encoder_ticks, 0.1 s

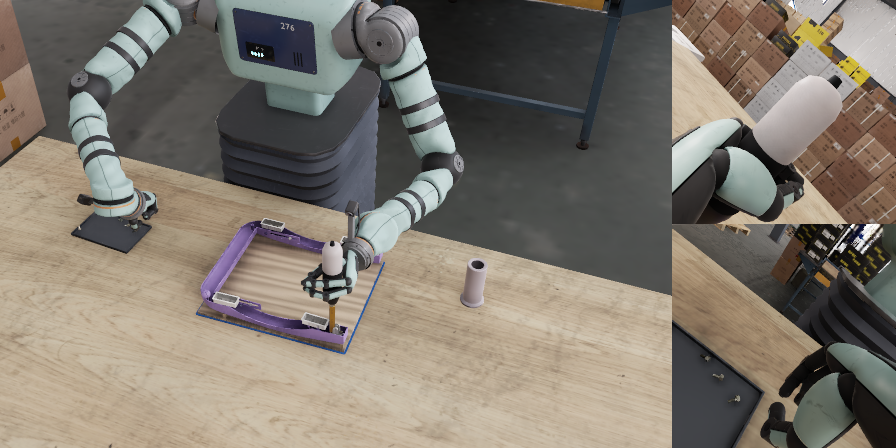R joints 66 34 -68 69 152 -141 -70, 426 -178 41, -9 -16 -98, -99 7 8, 2, tips 15 29 91, 15 51 92, 5 36 62. L joints 13 32 -7 99 0 -13 131, 591 285 174, 71 -70 2, -70 -71 3, 0, tips 13 -31 102, 17 -37 103, 3 -36 101. Torso joints 240. Base. Camera 1477 688 1132, -71 -28 -64, -37 93 1
2799,2439,1272,2837,3774,448,1253,2,15,29,91,15,51,92,5,36,62,2198,2417,1973,3173,2051,1899,3539,0,13,-31,102,17,-37,103,3,-36,101,240,0,0,2048

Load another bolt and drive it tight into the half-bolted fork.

2803,2464,1214,2871,3748,457,1165,2,15,29,91,15,51,92,5,37,62,2197,2413,1974,3169,2049,1908,3538,0,19,-49,95,15,-16,90,4,-35,101,240,0,0,2048
